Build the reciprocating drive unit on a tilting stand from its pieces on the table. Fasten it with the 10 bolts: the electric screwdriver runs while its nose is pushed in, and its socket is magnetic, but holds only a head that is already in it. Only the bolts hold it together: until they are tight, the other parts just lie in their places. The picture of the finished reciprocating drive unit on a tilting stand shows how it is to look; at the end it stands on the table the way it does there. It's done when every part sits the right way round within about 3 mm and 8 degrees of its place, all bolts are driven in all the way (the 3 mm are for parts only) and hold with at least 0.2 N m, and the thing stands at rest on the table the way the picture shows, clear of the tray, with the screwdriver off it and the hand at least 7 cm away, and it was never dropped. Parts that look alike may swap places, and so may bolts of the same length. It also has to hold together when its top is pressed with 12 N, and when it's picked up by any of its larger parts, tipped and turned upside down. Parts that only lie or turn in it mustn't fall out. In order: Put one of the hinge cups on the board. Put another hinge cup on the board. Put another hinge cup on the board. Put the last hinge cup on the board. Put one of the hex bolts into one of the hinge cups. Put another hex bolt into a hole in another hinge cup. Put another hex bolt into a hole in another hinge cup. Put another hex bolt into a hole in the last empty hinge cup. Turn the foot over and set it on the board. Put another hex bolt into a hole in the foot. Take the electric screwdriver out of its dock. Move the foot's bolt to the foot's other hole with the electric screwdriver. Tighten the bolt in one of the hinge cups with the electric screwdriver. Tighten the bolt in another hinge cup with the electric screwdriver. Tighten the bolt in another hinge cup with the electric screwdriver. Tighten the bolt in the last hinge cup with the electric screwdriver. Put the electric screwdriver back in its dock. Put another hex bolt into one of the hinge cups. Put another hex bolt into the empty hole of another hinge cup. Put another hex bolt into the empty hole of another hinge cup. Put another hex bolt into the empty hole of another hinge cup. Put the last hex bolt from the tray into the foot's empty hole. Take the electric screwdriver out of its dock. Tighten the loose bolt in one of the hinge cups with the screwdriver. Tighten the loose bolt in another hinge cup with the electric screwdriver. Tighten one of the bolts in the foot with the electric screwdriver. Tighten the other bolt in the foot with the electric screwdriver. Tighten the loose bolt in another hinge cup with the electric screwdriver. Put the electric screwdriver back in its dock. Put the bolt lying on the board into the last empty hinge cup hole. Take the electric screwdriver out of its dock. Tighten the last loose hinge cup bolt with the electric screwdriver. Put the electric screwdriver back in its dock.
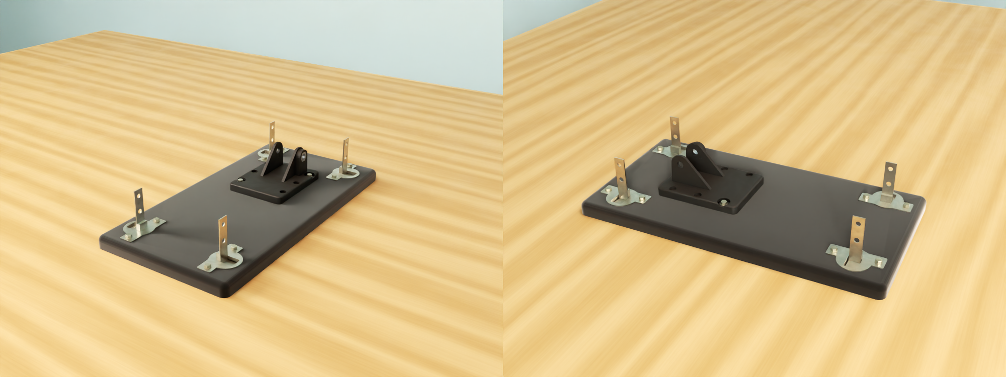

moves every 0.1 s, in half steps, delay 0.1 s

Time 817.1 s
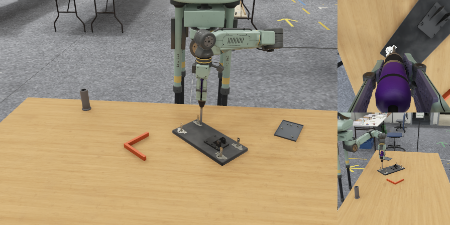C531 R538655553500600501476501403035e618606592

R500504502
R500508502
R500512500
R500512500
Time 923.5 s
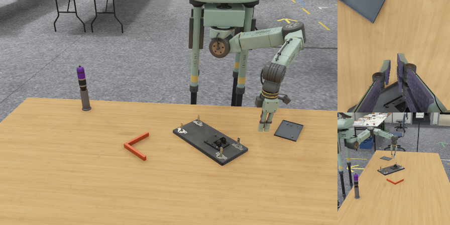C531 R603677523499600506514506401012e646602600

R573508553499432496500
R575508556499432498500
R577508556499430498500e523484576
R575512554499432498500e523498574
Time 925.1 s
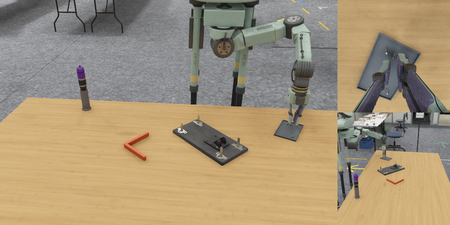C531 R643688551500600500599500489012e658605638

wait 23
R500502500
R500506500500504500500
R498512501500506500500
R496520501500508500500
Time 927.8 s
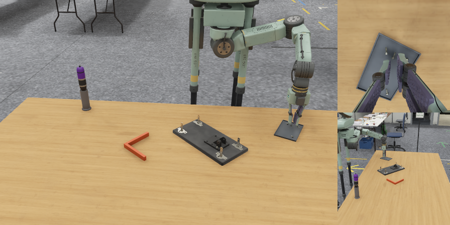C531 R643689551500600500599500487012e659606638

R496522501500510500500
R500518500500508500500
R500512500
R500508500
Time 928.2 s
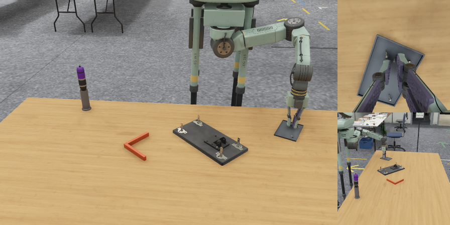C531 R643693551500600500598500482012e659609637

hold
hold
R500500498500500500488
hold
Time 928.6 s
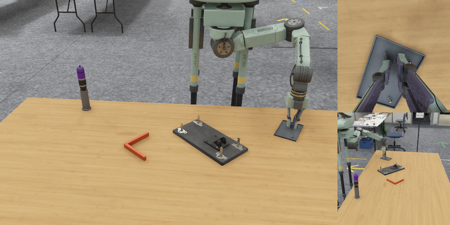C531 R643694551500600500598500482010e659609637

hold
hold
hold
hold
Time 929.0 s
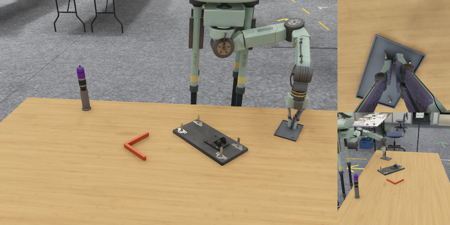C531 R643694551500600500598500482006e659609637

hold
hold
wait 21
R500496500
R500486500
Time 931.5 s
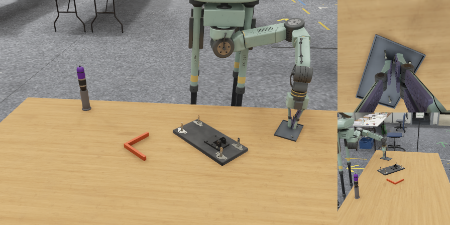C531 R643693551500600500598500482005e659609637

R498470500500502500500e495478503
R488458499500508500500
R466450498500522500500
R439452495500536500500
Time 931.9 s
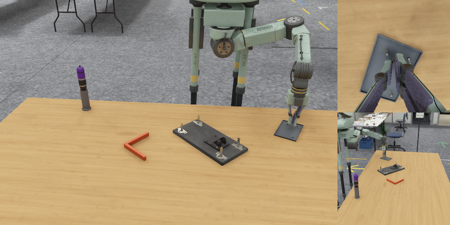C531 R641687551500600500598500478005e658605637

R416458492500552500500e492480475
R400464490502562500500
R393468490502566500500e492488459
R395470493500566502500
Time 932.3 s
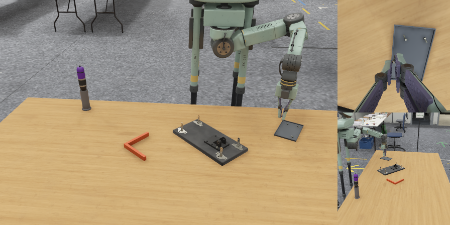C531 R623679550501600500583500444005e656601631

R395468493500566502500e488490450
R393470490501564502500
R392480486502564500500
R390492485500566500500e478504421
